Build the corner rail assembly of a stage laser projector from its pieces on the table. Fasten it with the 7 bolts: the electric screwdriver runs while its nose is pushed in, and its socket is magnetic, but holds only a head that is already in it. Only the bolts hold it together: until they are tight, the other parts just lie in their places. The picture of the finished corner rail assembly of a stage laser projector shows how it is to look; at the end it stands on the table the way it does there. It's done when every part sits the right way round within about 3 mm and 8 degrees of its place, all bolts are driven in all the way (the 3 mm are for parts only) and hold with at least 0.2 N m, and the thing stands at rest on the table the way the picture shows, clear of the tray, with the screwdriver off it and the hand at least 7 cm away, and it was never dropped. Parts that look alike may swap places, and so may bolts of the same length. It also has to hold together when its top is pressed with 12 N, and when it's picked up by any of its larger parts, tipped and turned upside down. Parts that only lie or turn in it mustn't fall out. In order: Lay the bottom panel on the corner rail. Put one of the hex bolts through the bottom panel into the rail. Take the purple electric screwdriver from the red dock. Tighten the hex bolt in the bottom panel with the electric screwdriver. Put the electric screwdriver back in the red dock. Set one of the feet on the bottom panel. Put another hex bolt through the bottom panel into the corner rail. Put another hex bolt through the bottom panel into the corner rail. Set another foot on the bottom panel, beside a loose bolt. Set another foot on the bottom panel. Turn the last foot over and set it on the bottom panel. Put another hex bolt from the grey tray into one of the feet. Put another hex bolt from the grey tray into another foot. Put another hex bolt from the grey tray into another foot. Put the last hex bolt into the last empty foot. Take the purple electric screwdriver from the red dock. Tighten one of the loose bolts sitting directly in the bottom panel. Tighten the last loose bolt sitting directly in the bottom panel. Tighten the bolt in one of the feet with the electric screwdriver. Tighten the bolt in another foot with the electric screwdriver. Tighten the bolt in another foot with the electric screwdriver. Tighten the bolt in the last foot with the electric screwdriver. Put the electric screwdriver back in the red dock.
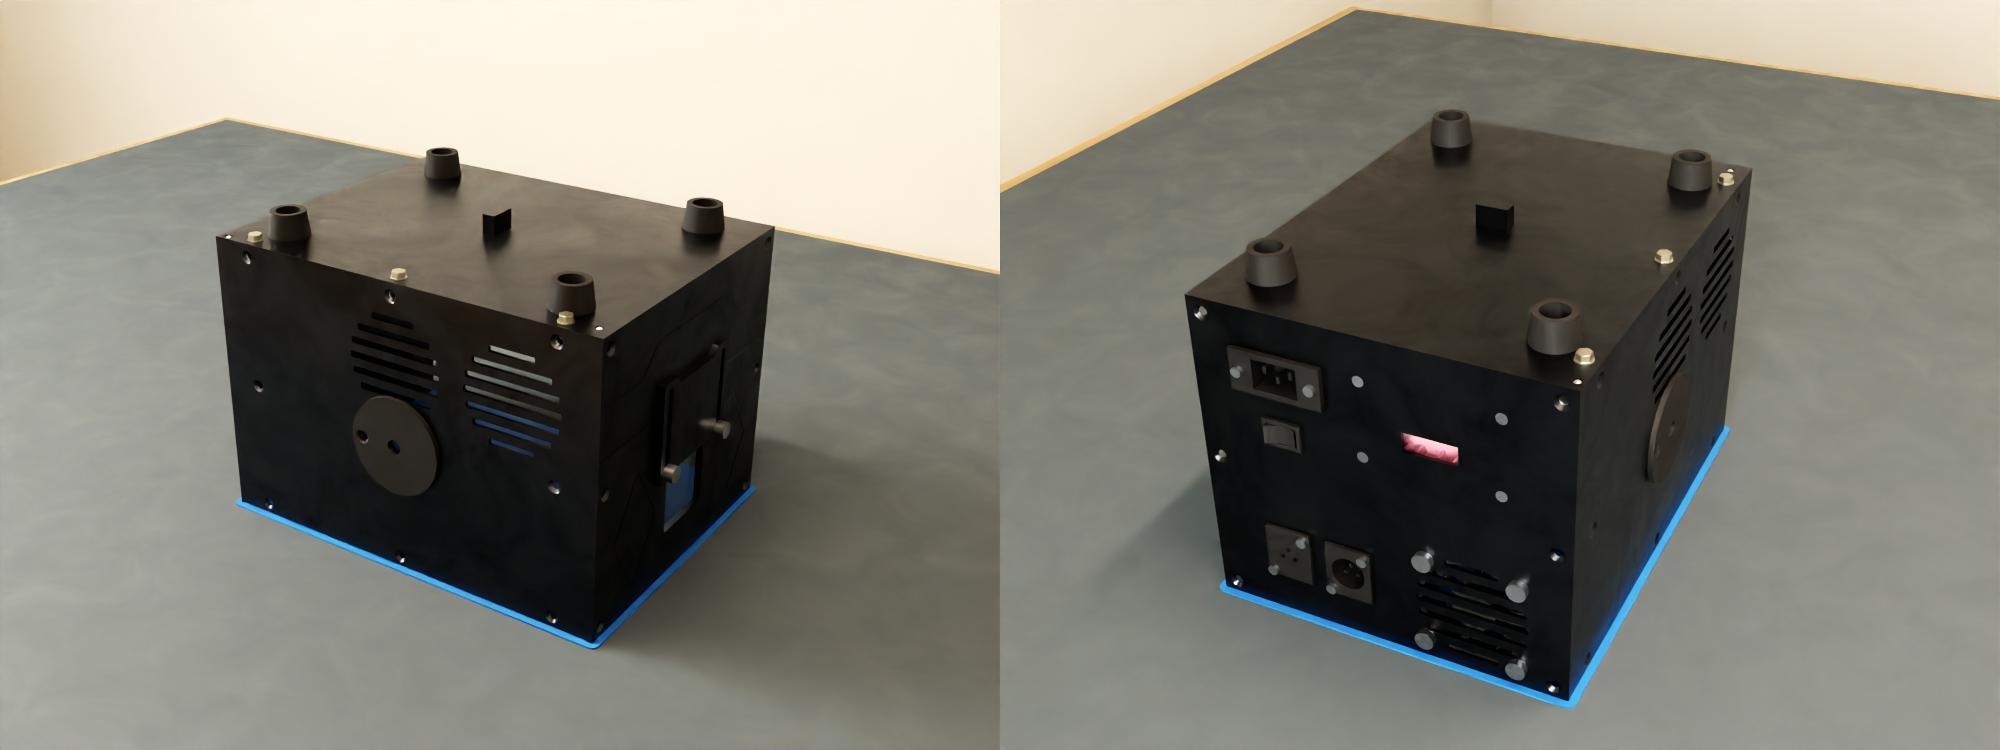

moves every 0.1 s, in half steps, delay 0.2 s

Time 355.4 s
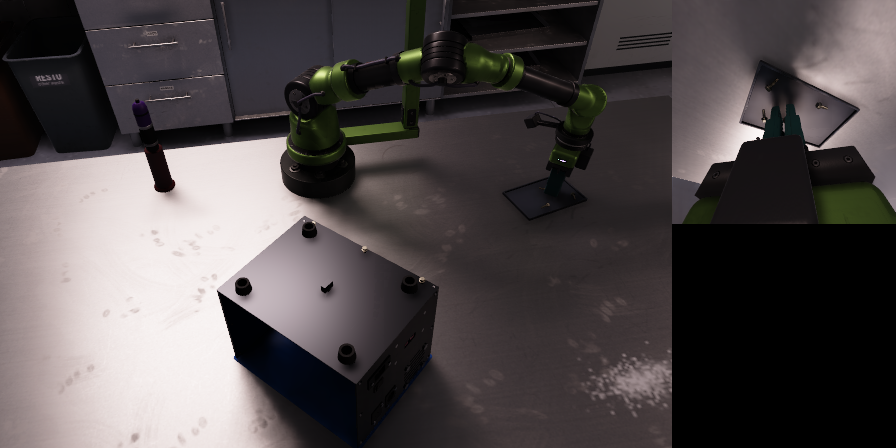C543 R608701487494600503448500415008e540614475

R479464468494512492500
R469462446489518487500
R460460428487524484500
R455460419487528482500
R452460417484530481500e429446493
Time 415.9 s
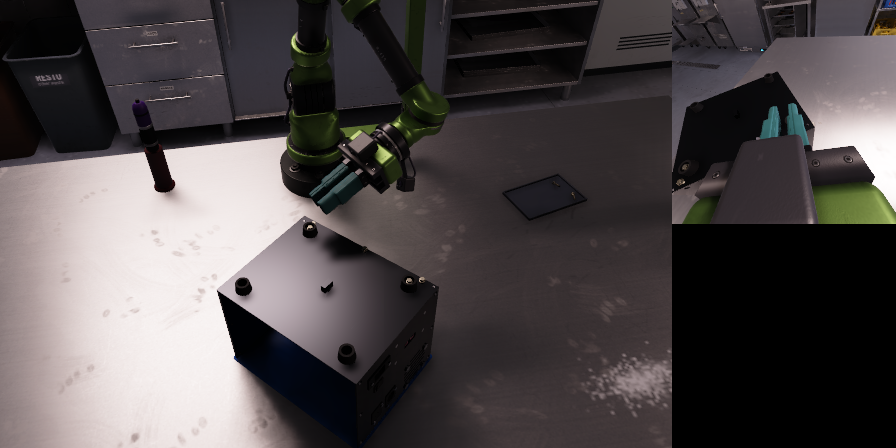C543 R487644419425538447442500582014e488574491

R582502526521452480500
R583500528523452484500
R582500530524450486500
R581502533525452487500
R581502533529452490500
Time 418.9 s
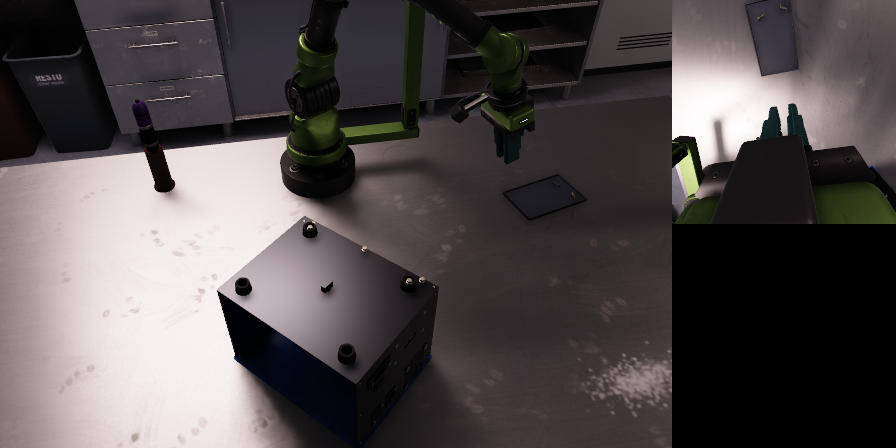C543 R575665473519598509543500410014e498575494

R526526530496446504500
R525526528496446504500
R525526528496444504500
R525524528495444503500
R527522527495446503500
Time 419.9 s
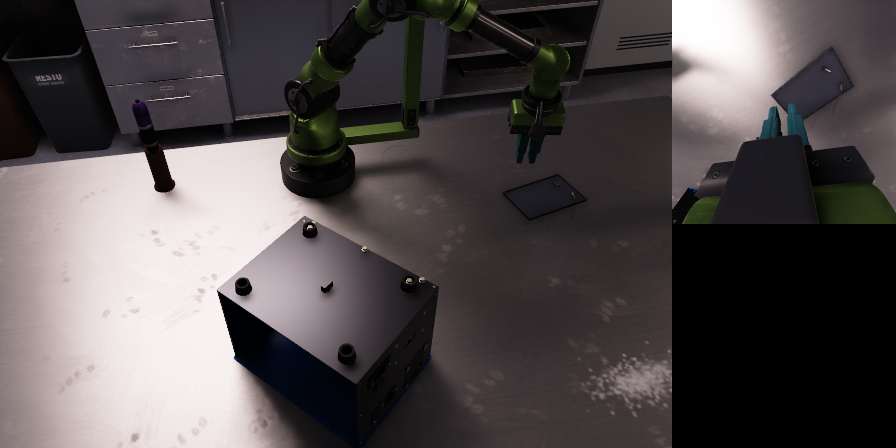C543 R590679488500600509600500494014e519587483

R528526529495446498500
R528526529495444498500
R529524526494444496500
R529524526496446496500
R526526525496450496500
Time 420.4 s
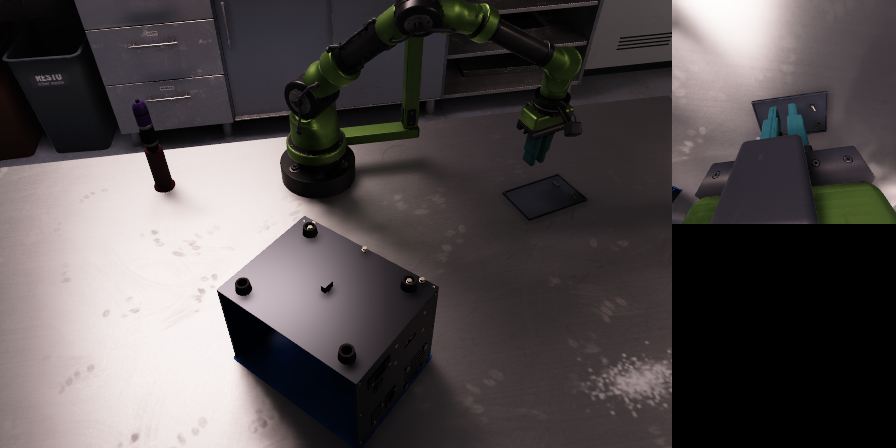C543 R597687496498600503589501546014e529594483

R521528521496460497500
R513528512499478498500
R504524504
hold
hold
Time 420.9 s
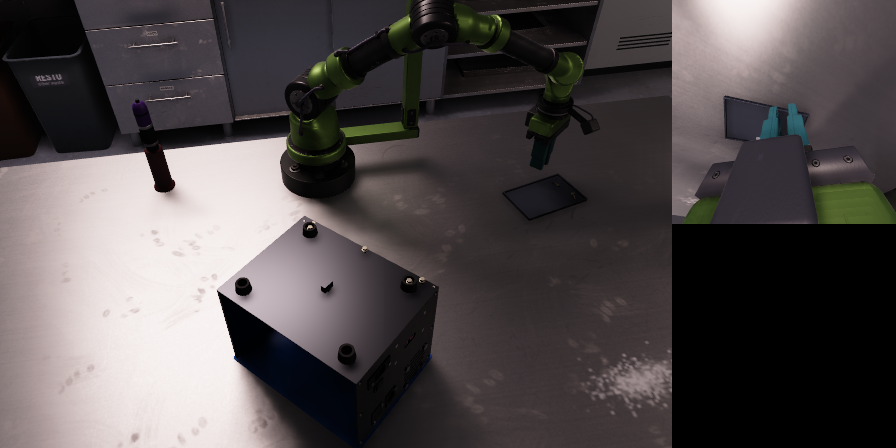C543 R603694501500600500568500574014e536601484

R500500500
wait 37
R503502496500498500500
R506504495
R511508490
R514510488
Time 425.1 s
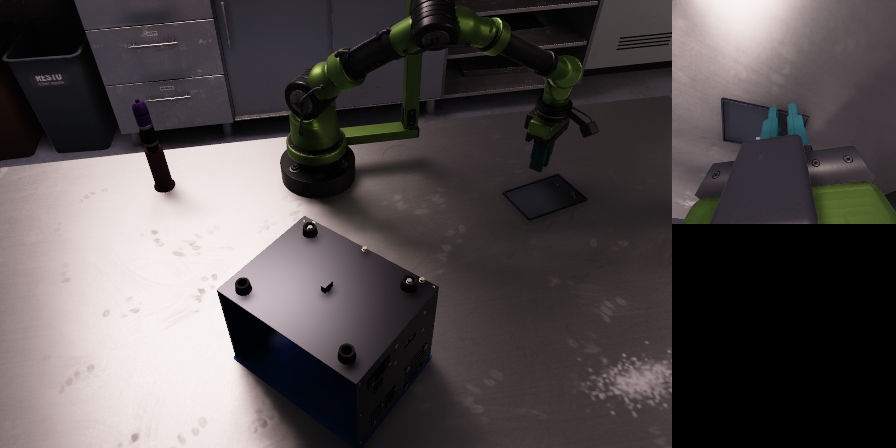C543 R603695501500600500568500574014e536602484

R517512485500498500500
R519514484
R516514487500498500500
R511514490
R506512495
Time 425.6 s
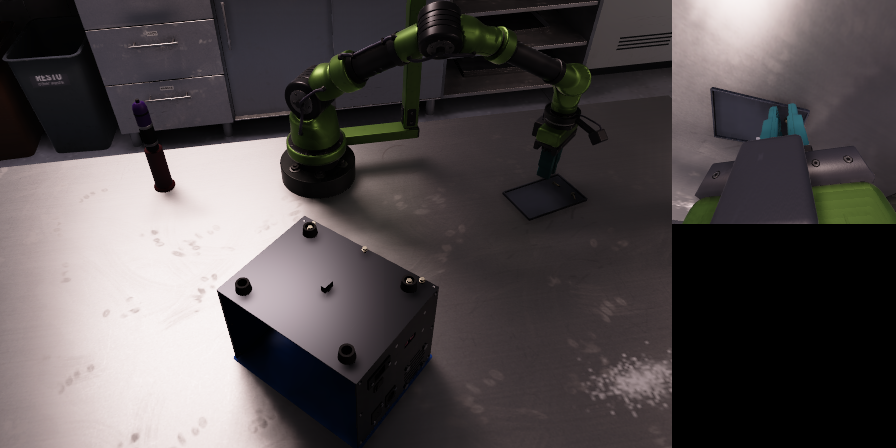C543 R607698498500600500567500574014e539606483

R504510498
R502506499
R500504500
hold
hold
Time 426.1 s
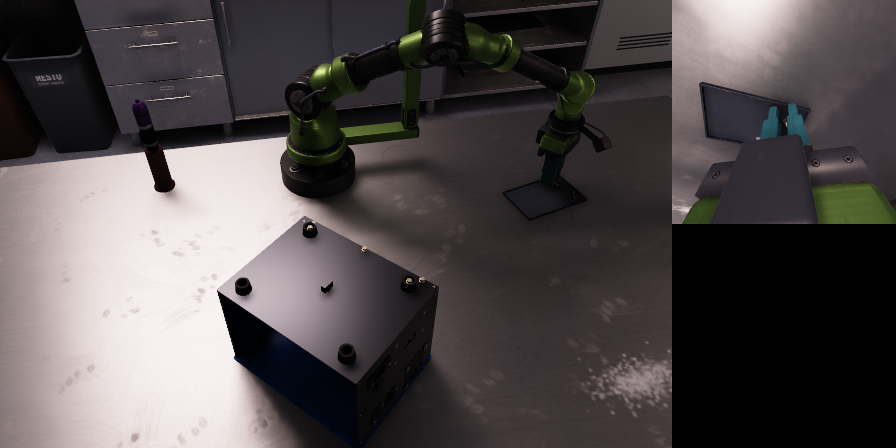C543 R609701496500600500566500575014e541608482

R500500500500500500486
hold
hold
hold
hold
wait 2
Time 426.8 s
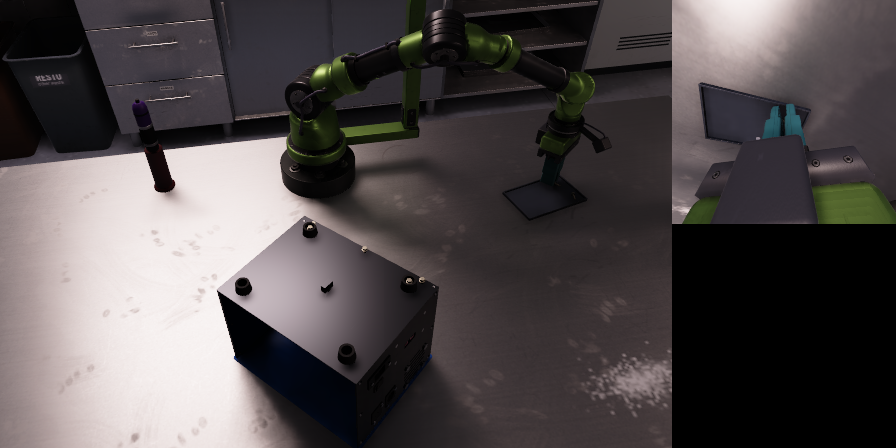C543 R609701496500600500566500575009e541608482

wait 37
R500496500
R500490500
R496480497
R493468495500504500500
R476458487502512504500
R454452476506520508500
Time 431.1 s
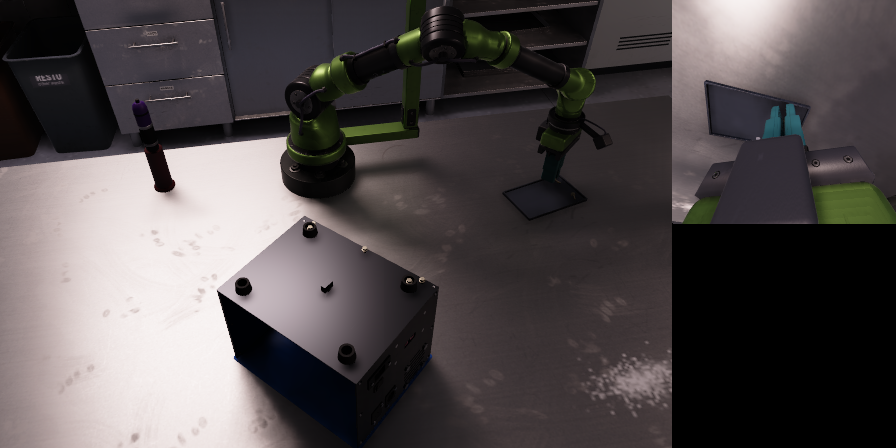C543 R608698496500600500567500575008e540607482

R441446467509526509500
R433440464511530508500
R429438462512534510500
R428440462513534509500
R429440462513534509500
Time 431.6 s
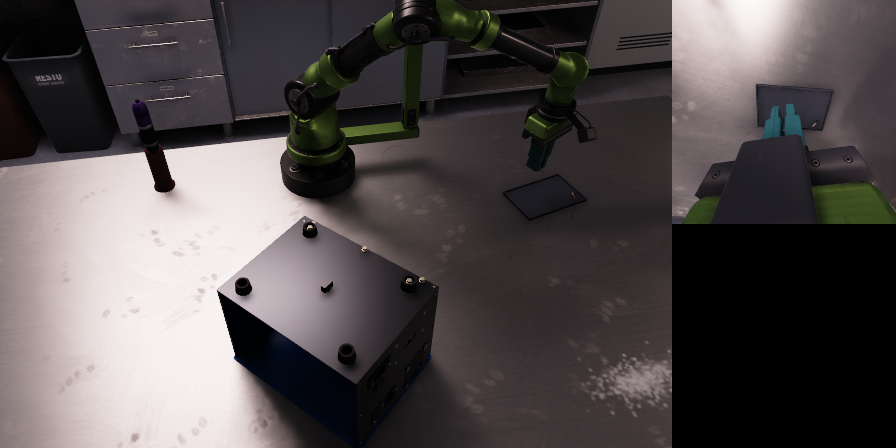C543 R594683488495600507582500558008e528596479

R431438461513534507500
R431440461514534506500
R428440460514534506500
R428440460514532506500
R428438460515532504500
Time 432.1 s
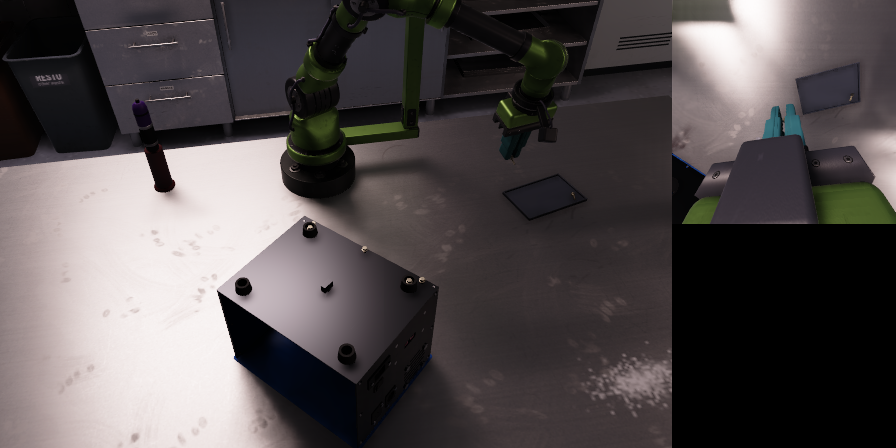C543 R575666478494597522596500528008e509584478

R428438460514534502500
R429438462514534502500
R430440459516534501500
R432444453518534500500
R433454451517536498500
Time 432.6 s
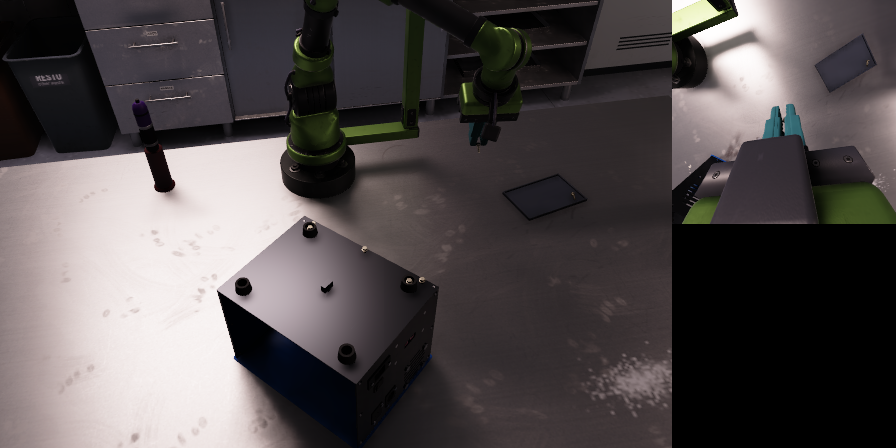C543 R556649467502593536600499497008e493576486

R431464452516538496500
R428474451516540496500
R427482452515540495500
R425488448516542492500
R425494444518544491500
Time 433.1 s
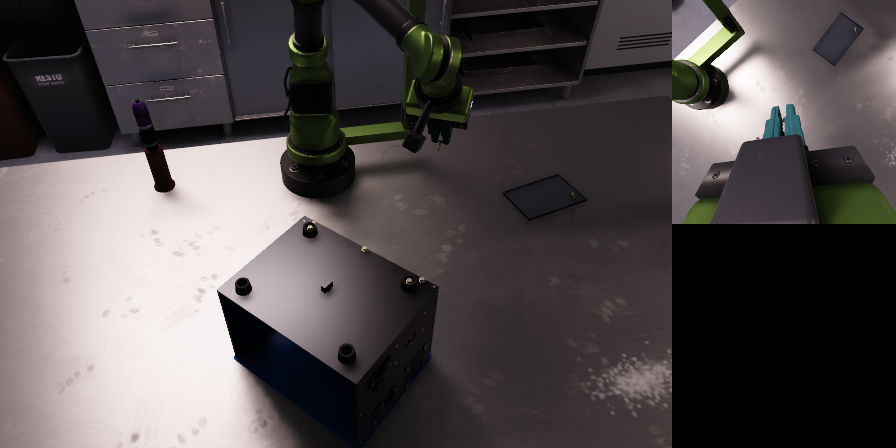C543 R537639454520587546592500461008e484574491

R427500438517544489500
R427502438514544488500
R428502437513546487500
R427502434513546485500
R426502432510546484500
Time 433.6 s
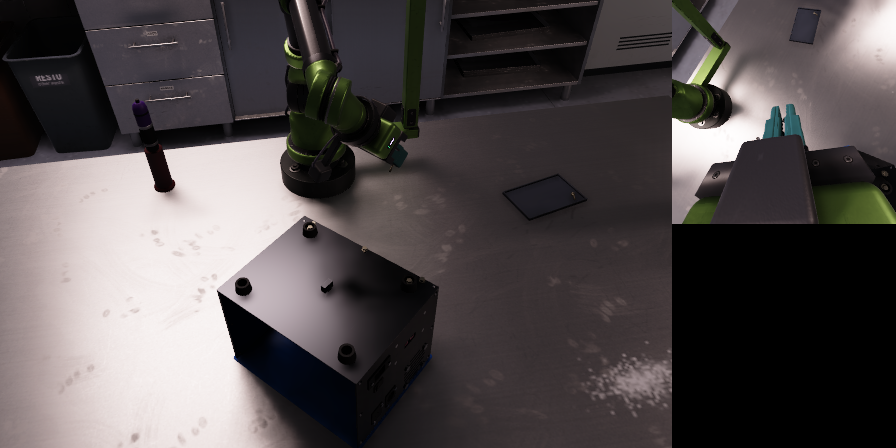C543 R516638438548576544568500427008e477575487

R426504432510546484500
R425508435507544483500
R425508435504544482500
R426506432504546482500
R425504430504546480500
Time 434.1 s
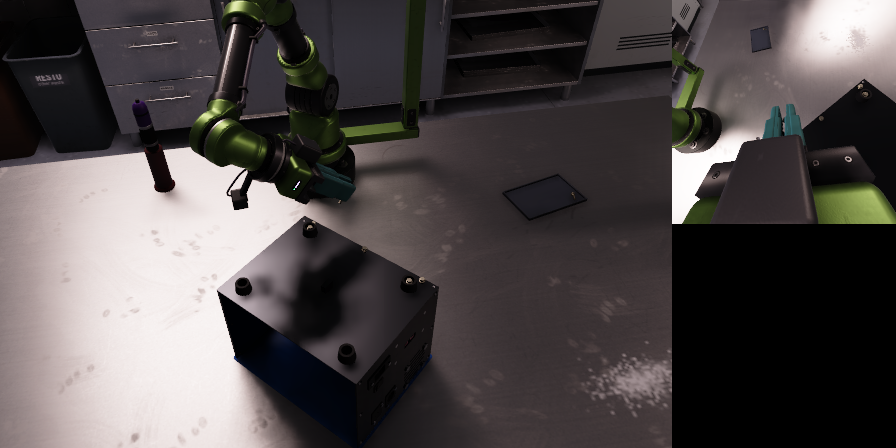C543 R496639419575562524531499405008e467579479

R422504429501546479500
R420504428499548480500
R420504428497548481500
R420504430496546482500
R432508440495538485500e479522484
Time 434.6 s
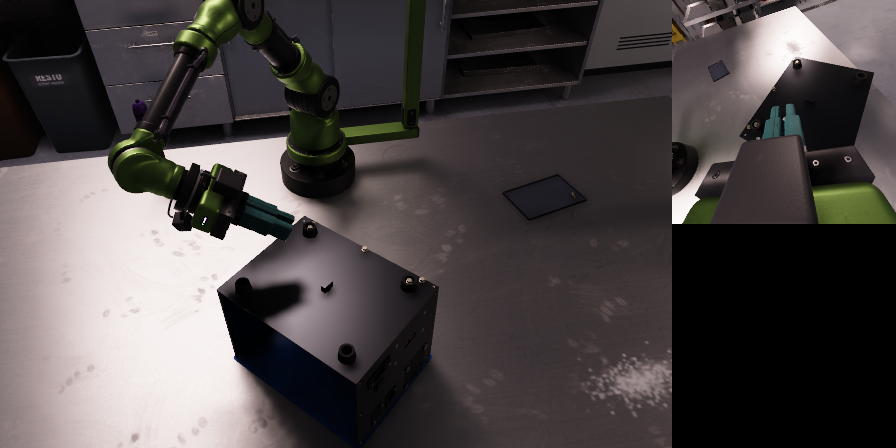C543 R474640400588547488487500401008e456586473

R449514456496530488500
R472518476496518493500
R489518492
R499512498
hold
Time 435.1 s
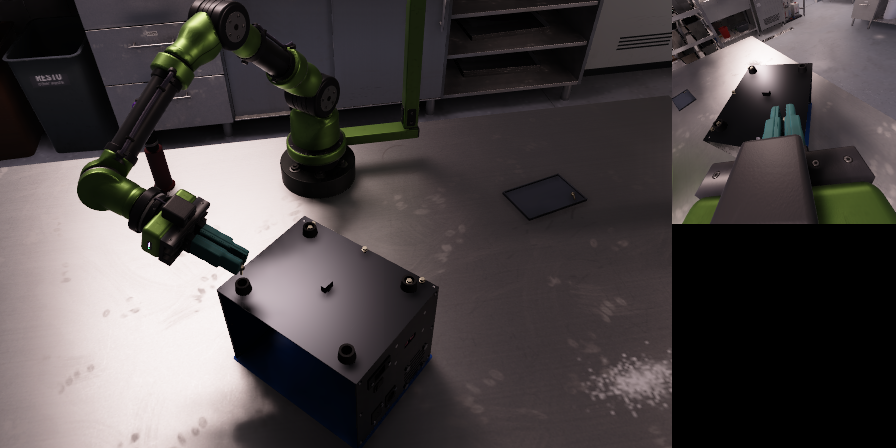C543 R460644388586536463461500408008e449592469

R503502501
hold
hold
hold
hold
hold
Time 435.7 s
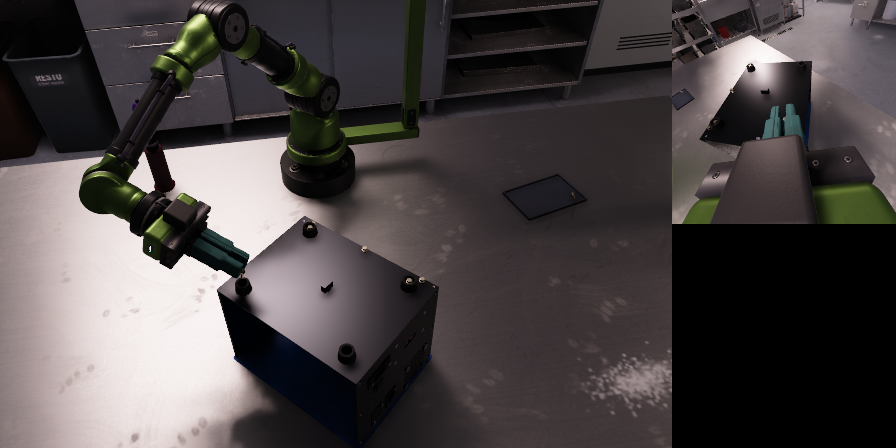C543 R460645388586536463461499408008e449592469

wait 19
R498504501
R494512501503500501500
R492516502
R496514502
R500512500
R500510500
R500508500
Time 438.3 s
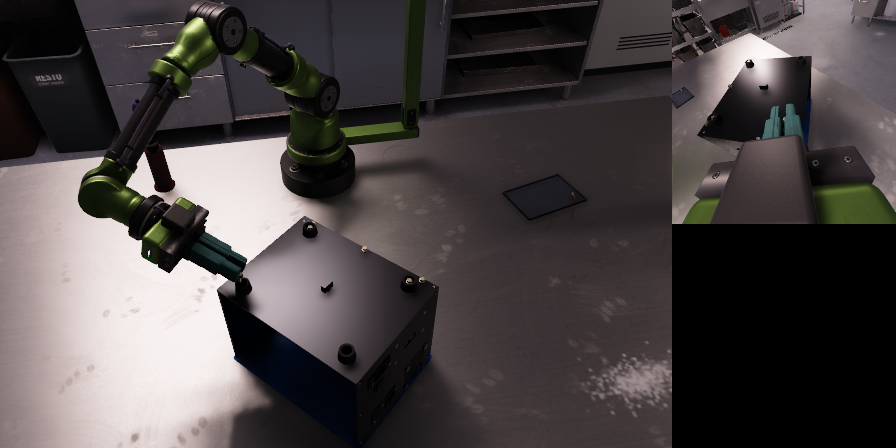C543 R459647388586537464461500408008e448593468

hold
R500502500
R500502500
R500504500
R500504500
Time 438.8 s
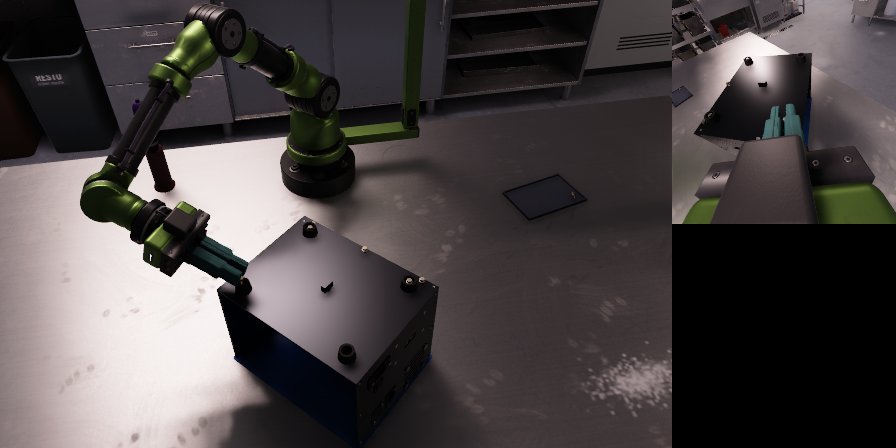C543 R459649388586537464461500408008e448594468

R502504499
hold
R502502499
R502500499
R504500500
R504500500
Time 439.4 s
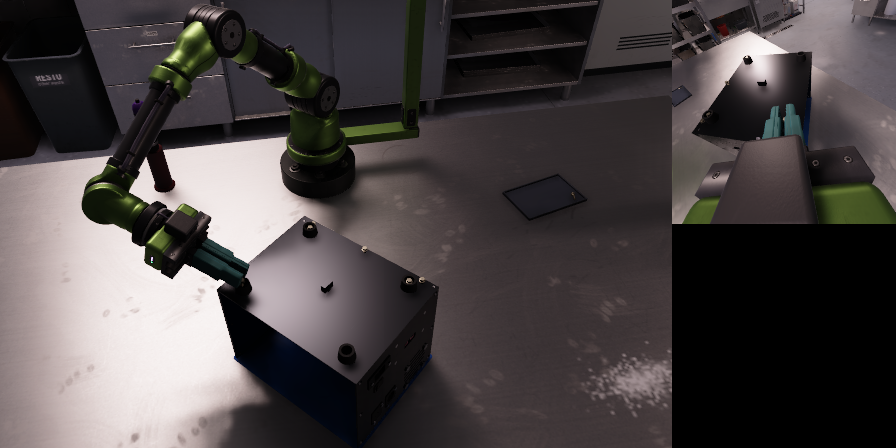C543 R459650388586537464461500408008e448594467

R504500498
hold
R503500496
hold
R502502499499500498500
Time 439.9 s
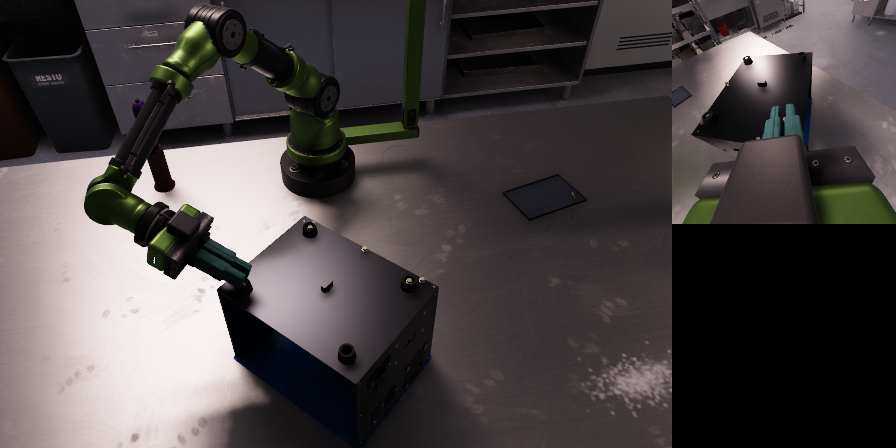C543 R460650388586537464461500408008e448594467

R499502503497500495500
R497502504496500491500
R497502504497500490500
R497502504499500494500
hold
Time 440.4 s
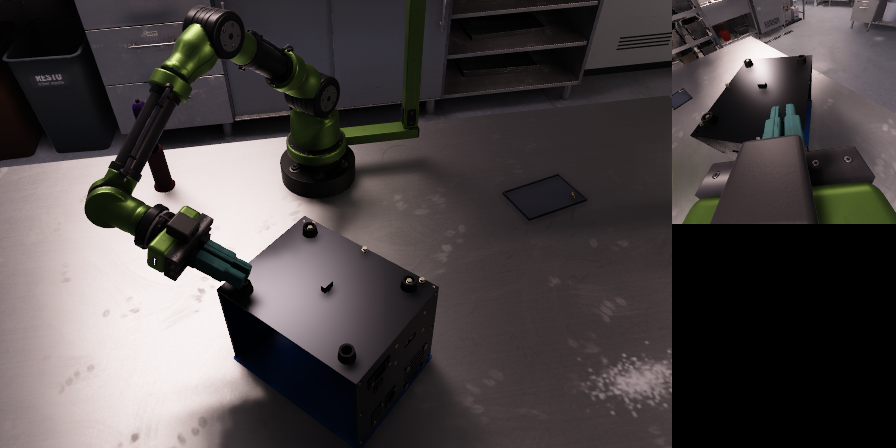C543 R460650388587532463461500408008e447595467

hold
hold
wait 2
R500502500501500502522
hold
hold
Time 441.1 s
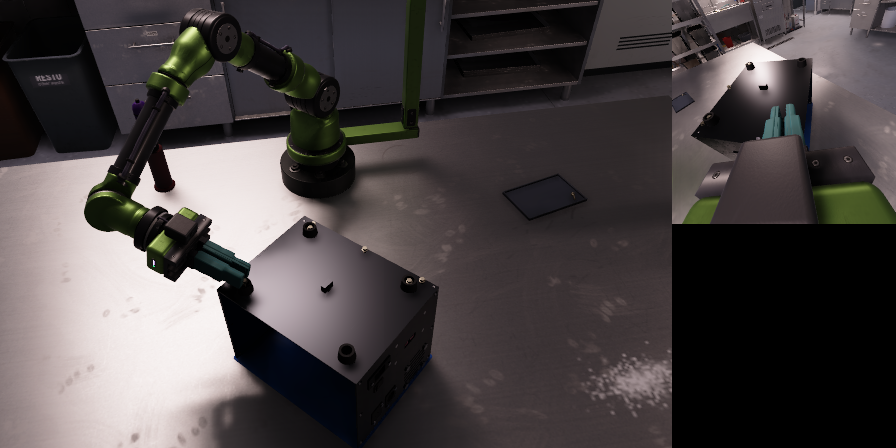C543 R460650388588530462461500408008e446595467

R500498500
hold
hold
hold
R500502500
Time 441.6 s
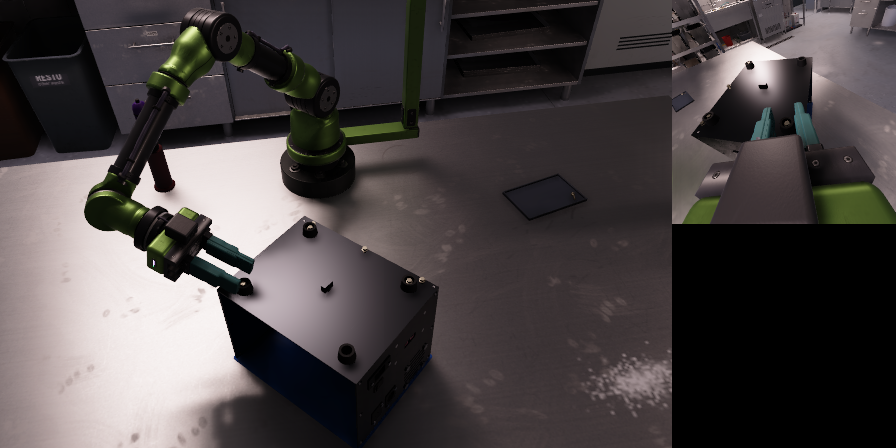C543 R460650388588530463461500408030e446595467

R500504500
R502506499
R502506499500500500487
R502504499
R502500499
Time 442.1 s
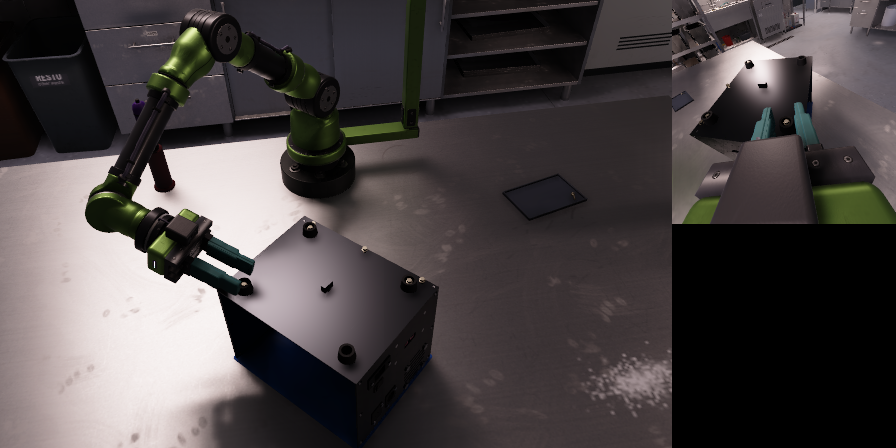C543 R460651388588530463461500408030e446596467

R503500501
R501500502
hold
R496498502
R496498500
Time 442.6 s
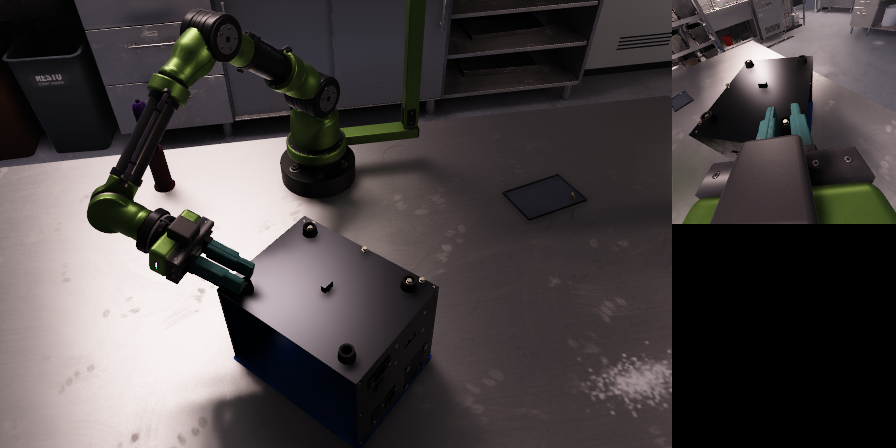C543 R460652388588530463461500408021e446596467

R496498497
R500500496
hold
R504502498
R503502501
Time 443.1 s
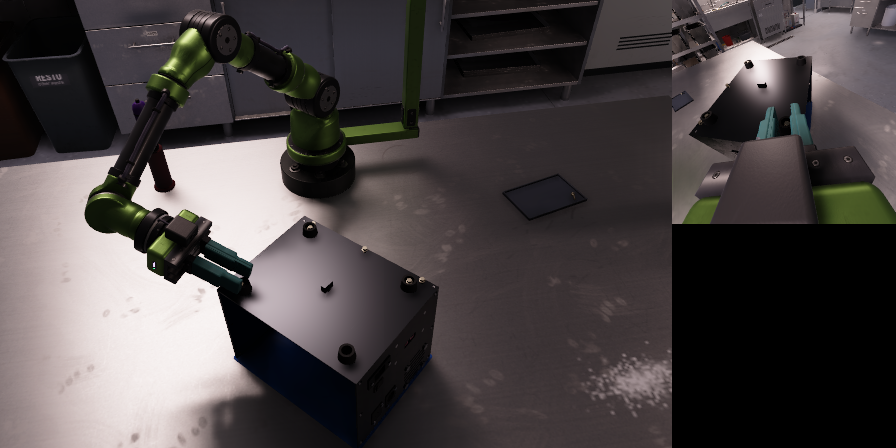C543 R460651388588530463461500408021e446596467

R502500504
hold
R499500503
R498500501
hold
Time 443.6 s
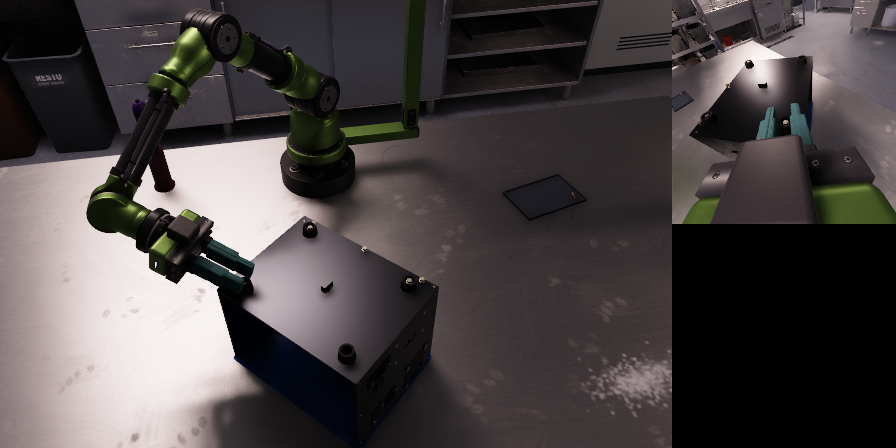C543 R460651388588530463461500408021e446596467

R499502498500500500515
R500502500500500500507
R500500500
hold
hold
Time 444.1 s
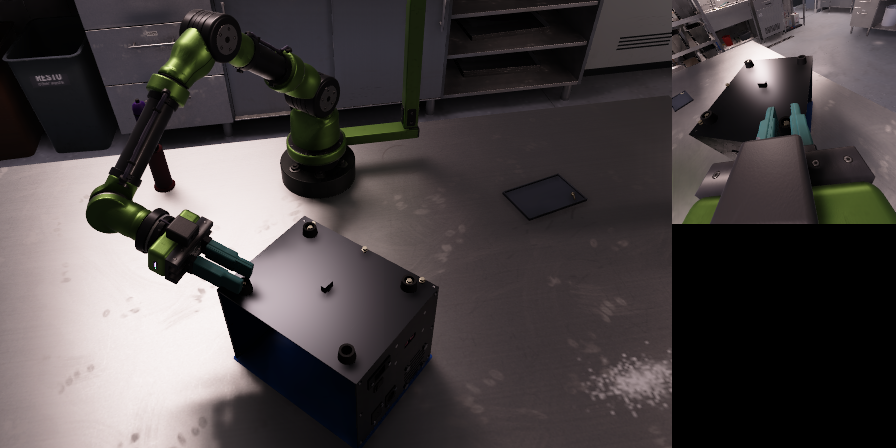C543 R460652388588530463461500408021e446596467

hold
hold
R500494500
R500486500
R500474500
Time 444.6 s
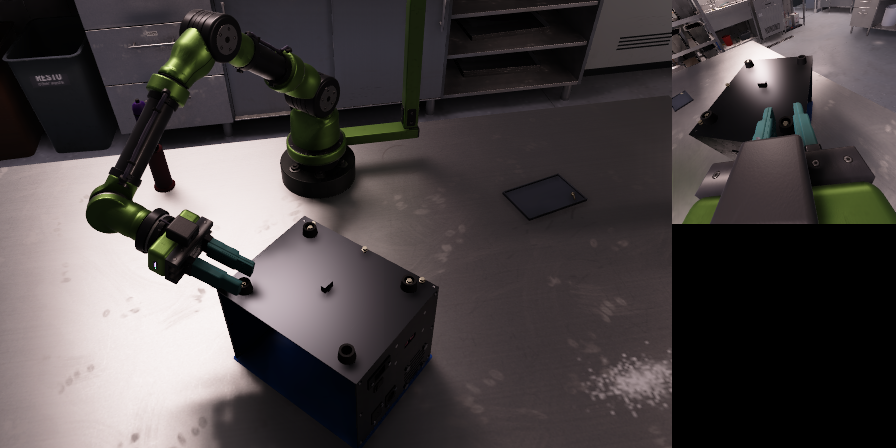C543 R460651388588530463461500408028e446596467

R500464500
R500468500
R500478500
R500488500
hold
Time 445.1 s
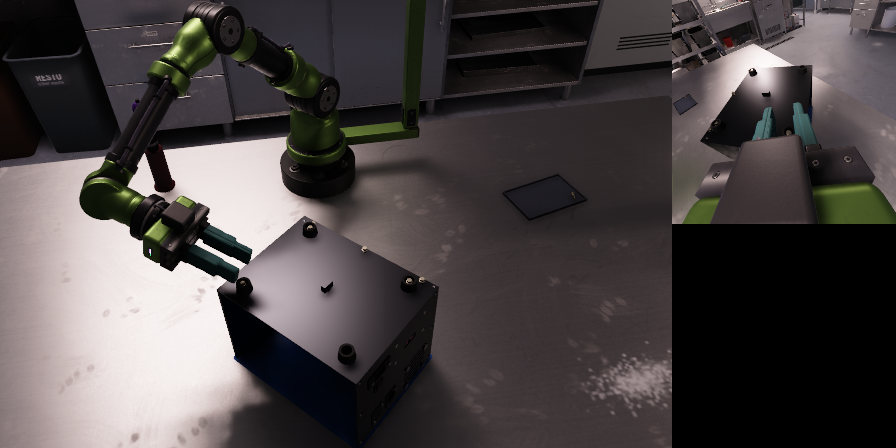C543 R460644388588530463461500408028e447593469

hold
hold
hold
hold
hold
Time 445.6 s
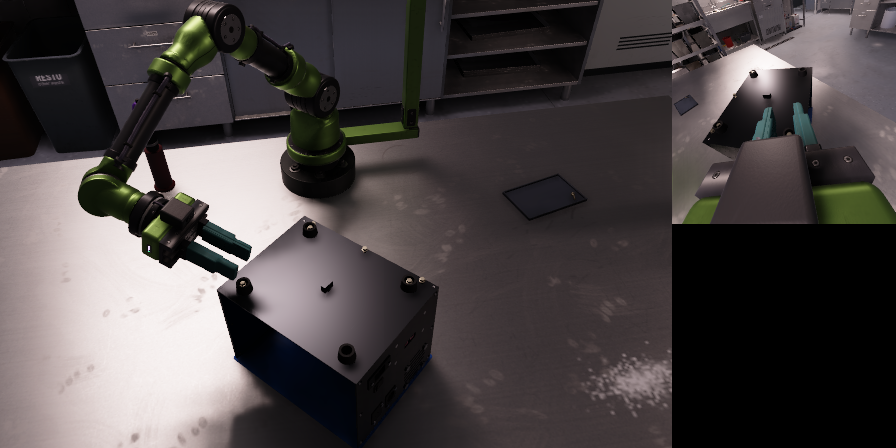C543 R460643388588530463461500408028e447593469

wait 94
R504498503500498500486
R512498510501496502500
R524498521503492505500
R543496537503484510500
R561494550504476513500
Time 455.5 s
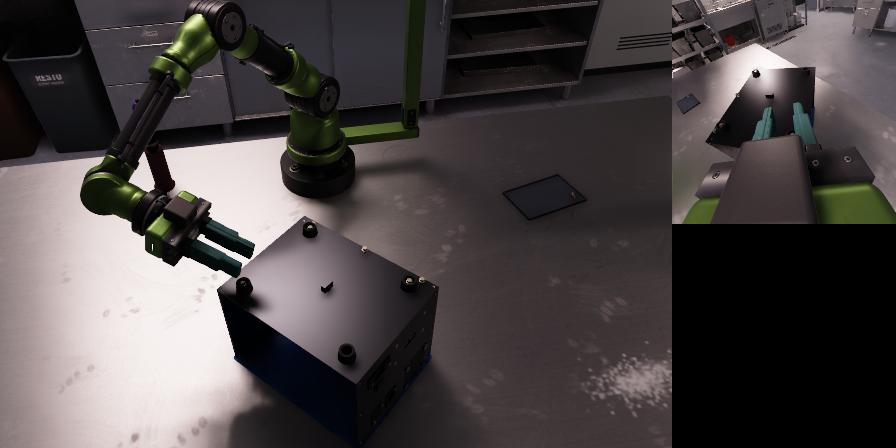C543 R462643390588531465463500407028e448592469

R577492560505472515500
R584492565504470518500
R581494569504468521500
R581494569503468519500
R581494569501470520500
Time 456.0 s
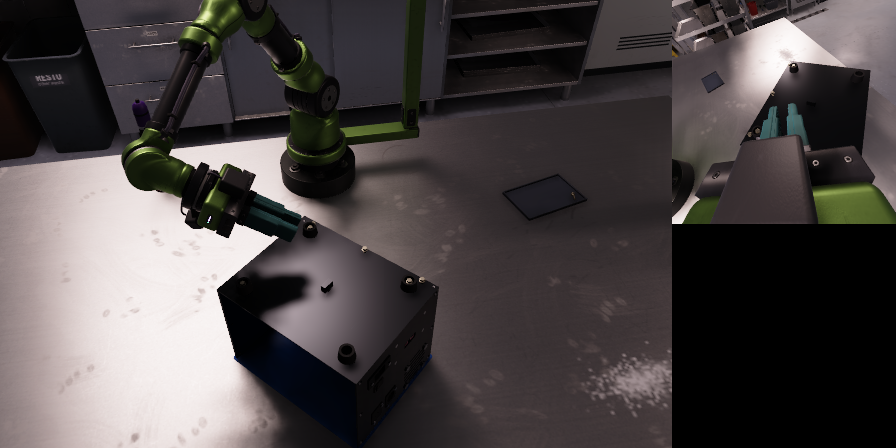C543 R481641405588545487485500401014e457584476

R583494568501468520500
R583494568500468518500
R580494567498470519500
R580496565496470520500
R579502564496468518500
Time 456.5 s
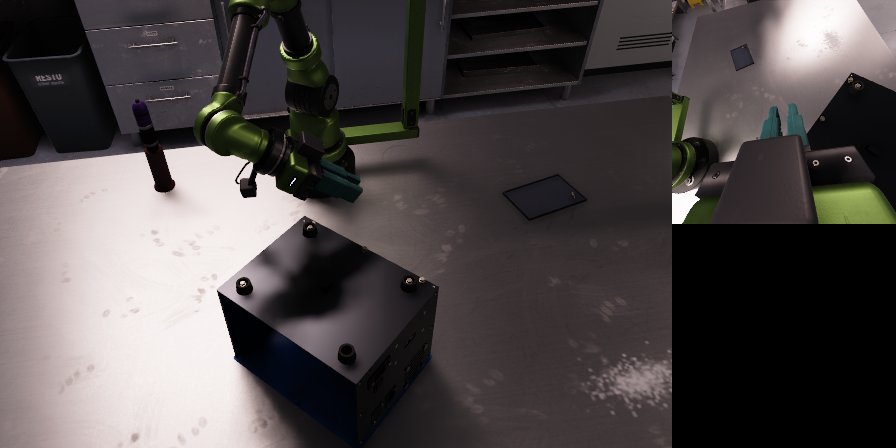C543 R503640424579560511514500401014e470576487

R579510559496470518500
R579516555494470519500
R579522555493470517500
R576528554492472515500
R576536554492472515500
